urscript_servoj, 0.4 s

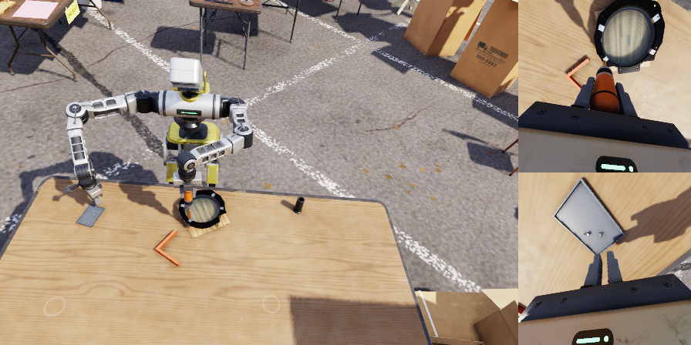R joints 94 69 -115 90 -87 70 66, 430 -411 58, -2 3 -100, -72 -69 -1, 11. L joints 103 10 -93 63 -78 94 -120, 523 31 252, -1 0 -100, -10 99 0, 37. Torso joints 375. Base. Camera 1431 153 1396, -67 12 -73, 5 99 12
servoj([1.6383, 1.2013, -1.9985, 1.5730, -1.5136, 1.2139, 1.1525]) # right
rq_move(230) # right
servoj([1.7929, 0.1662, -1.6261, 1.1061, -1.3637, 1.6489, -2.0951]) # left
rq_move(170) # left
set_torso([0.375])
set_base([0.000, 0.000, 0.0000])

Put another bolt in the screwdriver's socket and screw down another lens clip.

servoj([1.6071, 1.1674, -2.0147, 1.5069, -1.4953, 1.1706, 1.1342]) # right
servoj([1.7942, 0.1665, -1.6255, 1.1074, -1.3636, 1.6498, -2.0943]) # left
rq_move(193) # left
set_base([0.000, 0.000, -0.0003])
